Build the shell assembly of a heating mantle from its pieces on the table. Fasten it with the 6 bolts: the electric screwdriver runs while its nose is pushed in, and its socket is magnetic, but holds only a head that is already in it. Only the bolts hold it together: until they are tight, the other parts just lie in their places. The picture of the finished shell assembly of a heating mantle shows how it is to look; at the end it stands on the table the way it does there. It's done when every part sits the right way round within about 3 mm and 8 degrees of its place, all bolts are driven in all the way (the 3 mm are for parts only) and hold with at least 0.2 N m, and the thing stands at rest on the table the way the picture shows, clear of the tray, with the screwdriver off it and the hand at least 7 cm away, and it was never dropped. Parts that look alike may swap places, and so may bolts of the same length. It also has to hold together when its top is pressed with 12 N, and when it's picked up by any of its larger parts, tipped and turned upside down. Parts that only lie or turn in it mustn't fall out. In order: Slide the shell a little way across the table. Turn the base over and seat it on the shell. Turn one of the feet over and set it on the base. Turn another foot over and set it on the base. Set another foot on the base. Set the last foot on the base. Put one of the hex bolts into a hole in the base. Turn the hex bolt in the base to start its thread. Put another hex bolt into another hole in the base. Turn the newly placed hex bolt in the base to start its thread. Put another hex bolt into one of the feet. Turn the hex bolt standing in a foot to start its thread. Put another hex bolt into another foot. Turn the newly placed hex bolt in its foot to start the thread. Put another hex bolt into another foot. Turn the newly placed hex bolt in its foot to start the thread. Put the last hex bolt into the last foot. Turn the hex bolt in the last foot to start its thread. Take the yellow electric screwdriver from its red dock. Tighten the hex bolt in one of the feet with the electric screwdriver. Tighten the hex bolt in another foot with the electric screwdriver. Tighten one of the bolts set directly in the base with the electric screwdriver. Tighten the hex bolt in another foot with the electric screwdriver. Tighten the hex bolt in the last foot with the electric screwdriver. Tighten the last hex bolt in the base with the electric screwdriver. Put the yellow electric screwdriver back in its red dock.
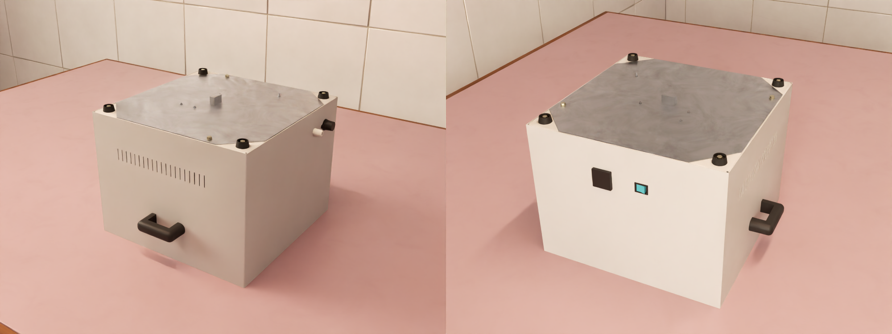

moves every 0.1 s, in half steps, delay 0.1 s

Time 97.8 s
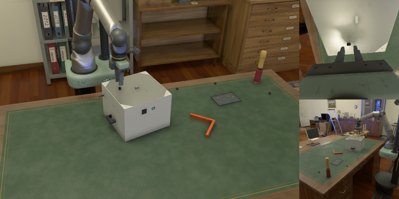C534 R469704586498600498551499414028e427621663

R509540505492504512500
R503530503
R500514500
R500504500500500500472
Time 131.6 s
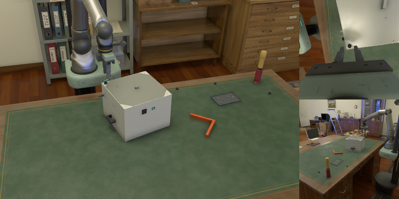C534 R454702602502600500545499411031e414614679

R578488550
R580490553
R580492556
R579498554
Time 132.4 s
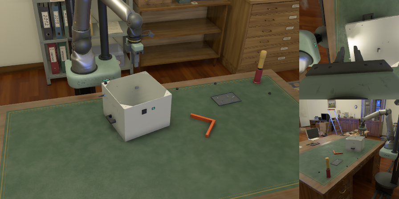C534 R488700626501600500545499411028e421614681

R575532552
R573536551
R572542549
R571548548
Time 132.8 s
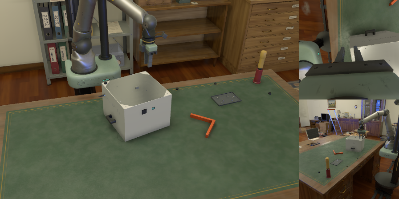C534 R507708638501600500545499411028e433618676

R568554547
R562558547
R561560545
R560562544
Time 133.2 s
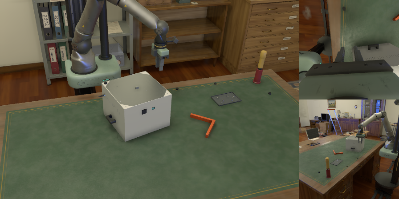C534 R522720649501600500545499411028e446624673

R559562542
R559564539
R559568539
R553570539
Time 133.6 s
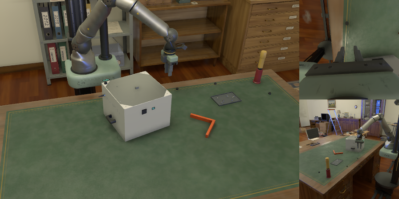C534 R533732657501600500545499411028e456630673

R548566536
R540558529
R528542518
R516524510
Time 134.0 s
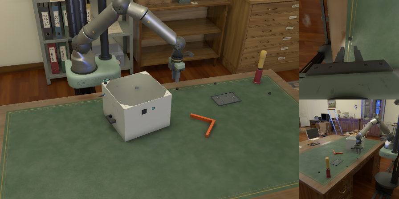C534 R544747665501600500545499411028e469640674

hold
hold
hold
R500500500
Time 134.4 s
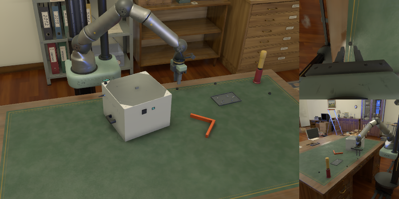C534 R546750666501600500545499411028e471642674

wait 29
R504510499
R507522499
R509534498
R509542498
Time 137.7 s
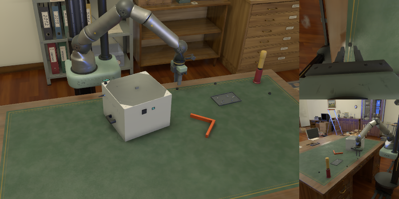C534 R547754666501600500545499411028e474645673

R506538498
R502526499
R500514500
R500506500500500500472
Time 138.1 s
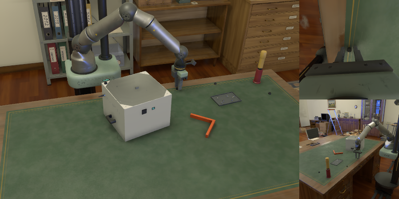C534 R548760665501600500545499411028e476648673

hold
hold
hold
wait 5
Re507496533
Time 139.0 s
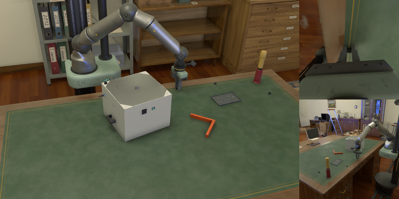C534 R548761665501600500545499411015e476648673

hold
hold
hold
hold
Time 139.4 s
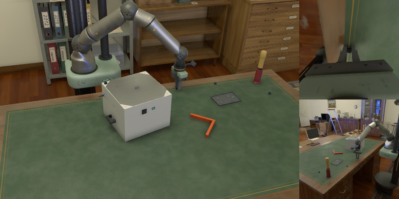C534 R548761665501600500545499411015e477648677

hold
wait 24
R500498500
R500488500
R499474498
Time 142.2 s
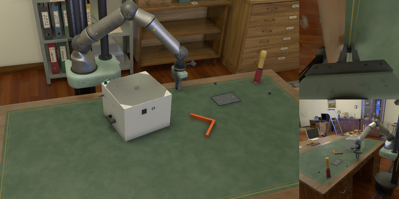C534 R548761665501600500545499411015e477648677

R496454495502500499500
R492436491503500495500
R483422480505500493500
R476418471507500489500
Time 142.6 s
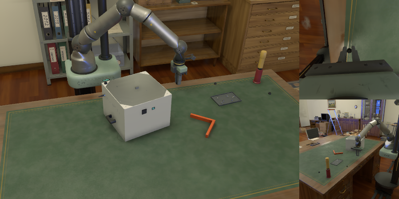C534 R546747663505600502545499411015e469640676

R468418462507500486500
R463420455508500485500
R459424451510502484500
R457428448510502481500
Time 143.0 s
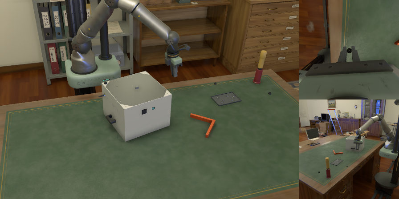C534 R540731655515599507545499411015e457631674

R455434446511500478500
R453438443512500480500
R450442440512500480500
R449448438512500477500
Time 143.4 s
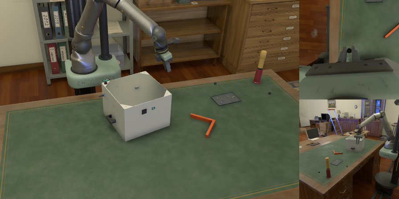C534 R528715641533593515544499410015e437621670

R446450438514500476500
R445452437514500476500
R443456435512500474500
R442462431512500474500
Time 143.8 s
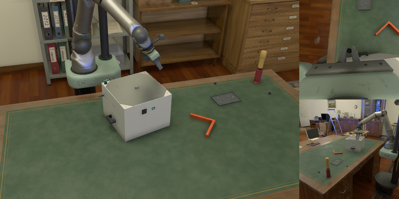C534 R515704627550583524544499410015e425618668

R440468431514500473500
R438474432514500473500
R438478432514500473500
R438484429515500472500
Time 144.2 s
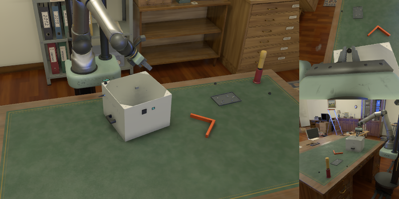C534 R503698614564570530543499410015e419619664

R438490429514500470500
R438496429514500470500
R441500426514500470500
R442506424515500472500
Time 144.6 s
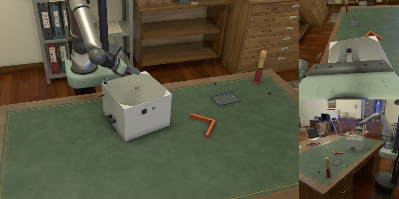C534 R489696598578550537543499410015e413623652

R441516426515500472500
R443524428514502470500
R448528431513502471500
R457528442512500477500
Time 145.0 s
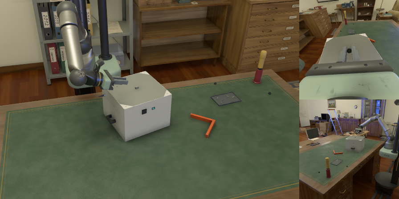C534 R475701579588525541542499409015e403639631

R471524459509500482500
R481516474505500488500
R491508489503500495500
hold
